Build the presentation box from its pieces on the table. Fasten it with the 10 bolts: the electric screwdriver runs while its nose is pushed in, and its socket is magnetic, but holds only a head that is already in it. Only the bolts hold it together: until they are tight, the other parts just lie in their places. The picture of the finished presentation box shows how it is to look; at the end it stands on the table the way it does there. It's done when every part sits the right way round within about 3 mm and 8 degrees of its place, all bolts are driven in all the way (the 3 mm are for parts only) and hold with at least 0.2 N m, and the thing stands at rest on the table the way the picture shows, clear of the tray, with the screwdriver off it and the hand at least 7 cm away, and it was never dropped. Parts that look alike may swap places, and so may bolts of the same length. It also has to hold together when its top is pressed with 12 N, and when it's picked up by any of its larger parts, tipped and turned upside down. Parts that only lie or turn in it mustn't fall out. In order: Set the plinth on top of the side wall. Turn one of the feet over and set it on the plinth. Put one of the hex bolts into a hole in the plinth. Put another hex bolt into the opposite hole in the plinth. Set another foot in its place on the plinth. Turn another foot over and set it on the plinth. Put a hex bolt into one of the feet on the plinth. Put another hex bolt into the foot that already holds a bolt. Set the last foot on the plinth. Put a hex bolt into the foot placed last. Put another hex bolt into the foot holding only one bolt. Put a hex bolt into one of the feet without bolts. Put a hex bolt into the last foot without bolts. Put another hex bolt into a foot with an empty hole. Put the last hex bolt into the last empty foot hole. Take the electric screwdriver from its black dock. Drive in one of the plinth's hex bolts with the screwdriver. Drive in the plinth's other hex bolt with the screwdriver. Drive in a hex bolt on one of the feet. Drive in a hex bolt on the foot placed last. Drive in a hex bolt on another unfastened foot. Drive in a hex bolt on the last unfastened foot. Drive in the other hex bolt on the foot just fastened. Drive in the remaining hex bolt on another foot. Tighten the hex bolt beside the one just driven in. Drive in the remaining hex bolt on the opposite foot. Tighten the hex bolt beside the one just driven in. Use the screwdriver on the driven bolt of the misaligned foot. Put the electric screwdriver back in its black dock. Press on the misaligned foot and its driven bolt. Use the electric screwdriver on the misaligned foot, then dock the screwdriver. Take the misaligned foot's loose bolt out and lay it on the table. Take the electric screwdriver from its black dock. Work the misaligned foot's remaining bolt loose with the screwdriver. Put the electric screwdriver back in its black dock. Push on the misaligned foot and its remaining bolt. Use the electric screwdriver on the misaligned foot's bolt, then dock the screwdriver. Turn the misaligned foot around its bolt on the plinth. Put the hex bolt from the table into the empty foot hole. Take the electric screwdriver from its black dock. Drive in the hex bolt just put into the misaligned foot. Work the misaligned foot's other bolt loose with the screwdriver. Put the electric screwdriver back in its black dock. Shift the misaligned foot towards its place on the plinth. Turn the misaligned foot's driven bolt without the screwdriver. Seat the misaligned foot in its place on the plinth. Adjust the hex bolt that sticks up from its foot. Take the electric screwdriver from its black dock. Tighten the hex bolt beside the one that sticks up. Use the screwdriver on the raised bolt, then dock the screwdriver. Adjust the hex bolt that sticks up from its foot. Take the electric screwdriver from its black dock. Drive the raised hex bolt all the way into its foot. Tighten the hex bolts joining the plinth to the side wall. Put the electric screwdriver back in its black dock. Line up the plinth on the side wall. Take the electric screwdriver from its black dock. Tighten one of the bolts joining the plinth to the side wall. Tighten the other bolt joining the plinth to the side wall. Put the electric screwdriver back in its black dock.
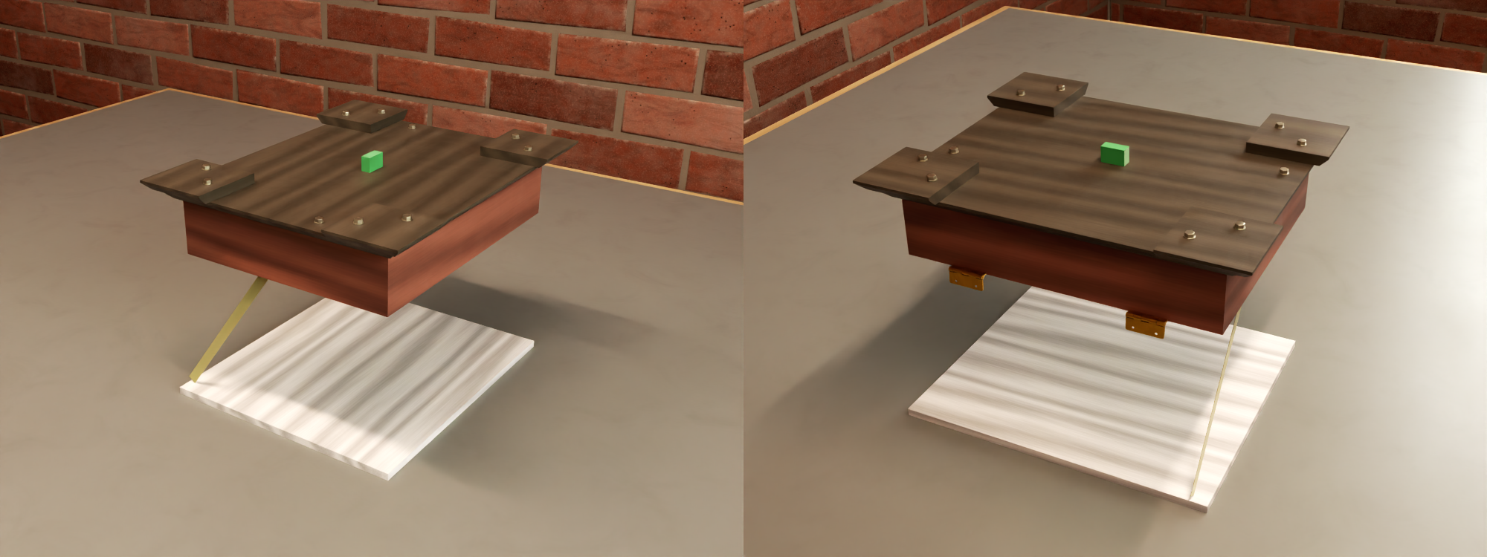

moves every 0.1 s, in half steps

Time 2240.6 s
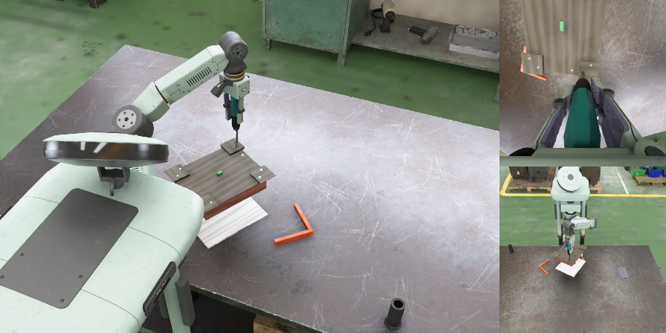C544 R484776600500600499432501573027e413753560

R500488500
R500490500
R500496500
hold
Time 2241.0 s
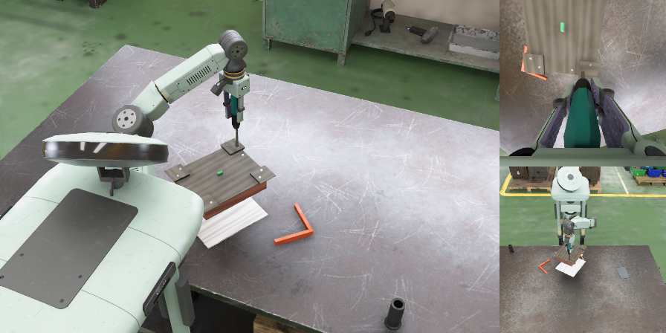C544 R484774600500600499432501573027e413752560

hold
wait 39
R500500500
R500502500
R500504498
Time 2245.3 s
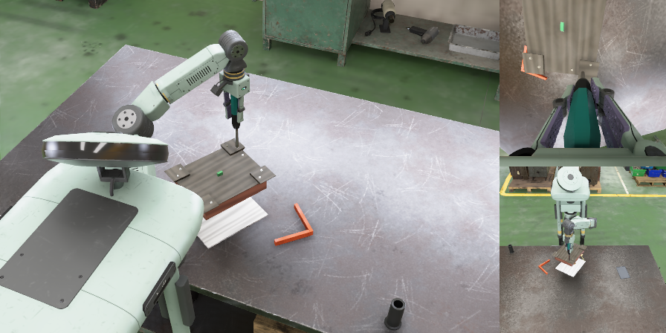C544 R484775600500600499432501573027e413752560

R498504498
hold
R500502500
hold
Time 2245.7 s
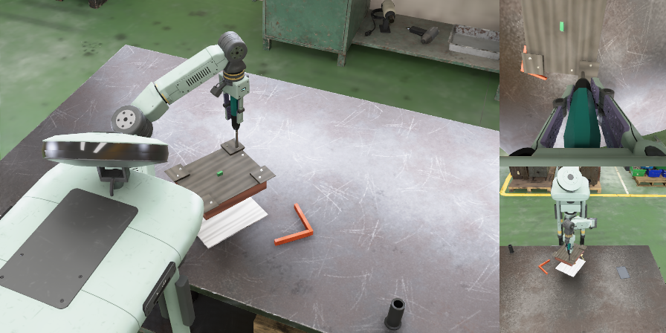C544 R484776600501600499432501573027e412753560

R500502500
hold
hold
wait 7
R500508500
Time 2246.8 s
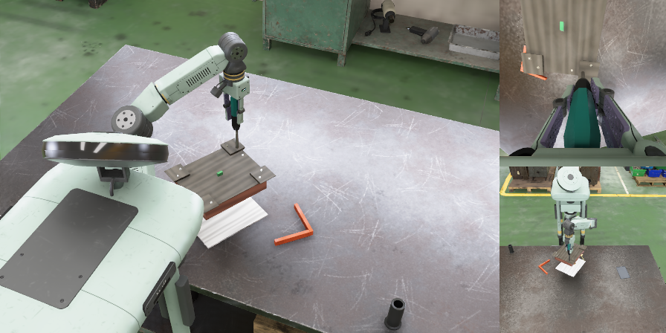C544 R484776600501600499432501573027e412753560

R500520500
R500514500
R500494502
R500490502
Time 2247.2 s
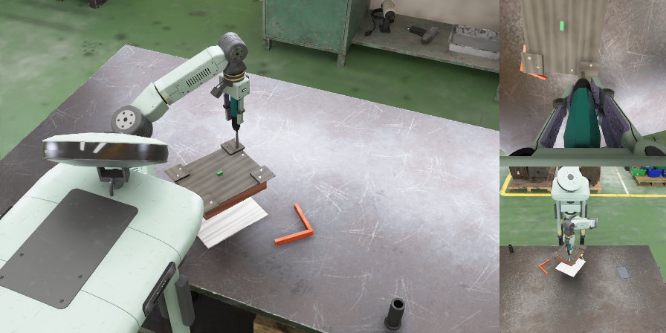C544 R484776600501600499432501573027e412753560

hold
hold
R498500498
R500508500
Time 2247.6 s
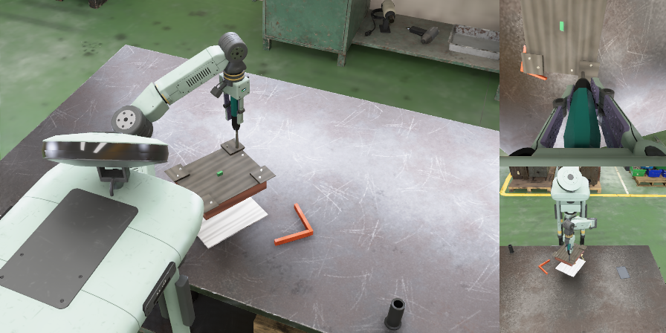C544 R484776600501600500432501573027e412753560

R500520500
R500514500
R500494502
R500490502
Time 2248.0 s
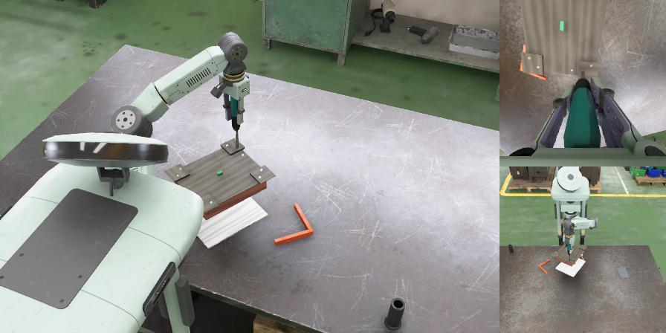C544 R484776600501600499432501573027e412753560

hold
R500498498
hold
R500508500
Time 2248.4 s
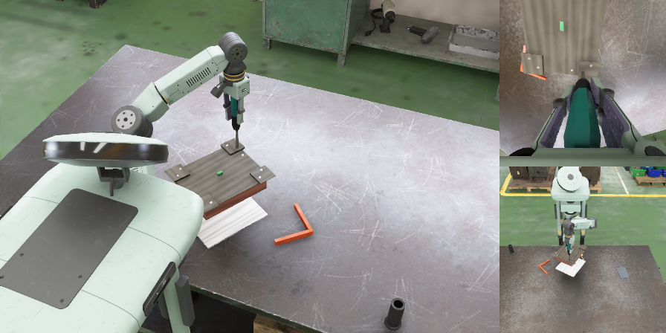C544 R484776600501600500432501573027e412753560

R500520500e490504500
R500514500
R500492500
R500490502
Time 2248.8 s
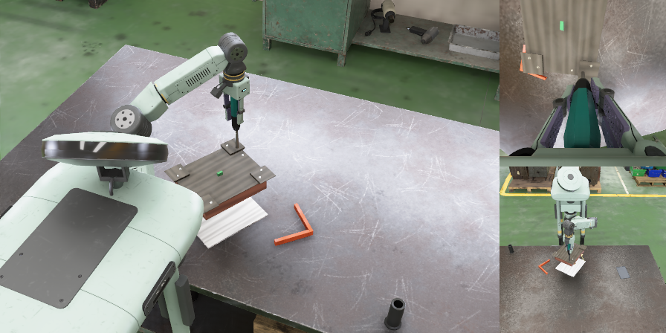C544 R484776600501600500432501573027e412752560

hold
R500498500
hold
hold
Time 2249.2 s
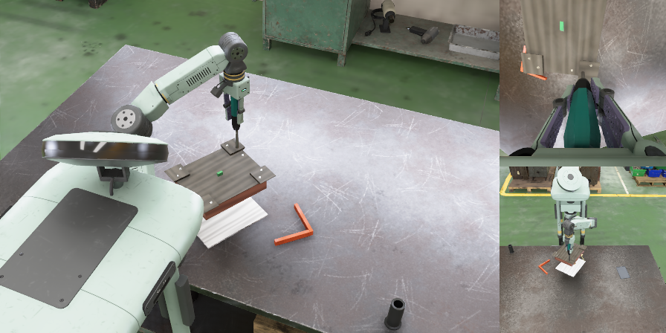C544 R484776600501600499432501573027e412752560

hold
hold
hold
hold
